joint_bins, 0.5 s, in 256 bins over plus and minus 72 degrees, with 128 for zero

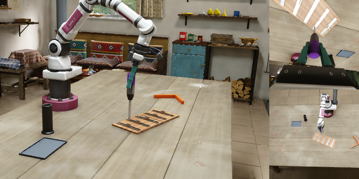R joints 9 33 88 -31 87 139, 375 -82 930, -26 -4 -96, 15 -99 1, 34. Camera 752 -1339 1242, -26 93 -25, 96 28 4

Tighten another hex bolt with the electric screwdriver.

134 130 123 130 134 117 76
